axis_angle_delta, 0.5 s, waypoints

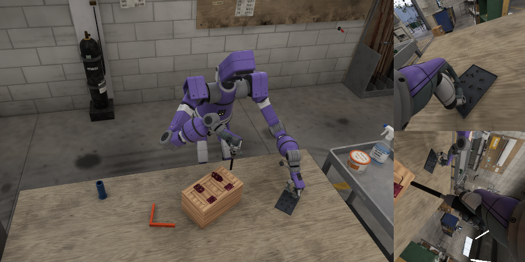R 568 -123 374, 91 -17 -38, 14 98 -12, 0, tips 64 96 79, 21 32 77, 6 27 61, -11 25 62. L 614 235 36, 8 -26 -96, -96 -27 -1, 6, tips 17 -32 106, 18 -62 108, 6 -43 74, -10 -40 66. Base. Camera 1487 -604 1386, -73 22 -64, 27 96 3

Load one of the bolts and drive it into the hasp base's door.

right position: 0.0 0.0 0.0; rotation: 0.24 0.97 -0.01 0.3; thumb: 0.1 -0.1 0.1; index: 0.0 -0.1 -0.4; middle: -0.1 0.2 -0.1; ring: -0.1 0.3 -0.6
left position: 1.1 -2.0 -2.3; rotation: 0.01 0.08 -1.00 0.5; gripper: 0.6; thumb: 0.0 0.0 0.1; index: 0.0 0.0 0.0; middle: 0.0 0.0 0.0; ring: 0.0 0.0 0.0
base: 0.0 0.0 0.0
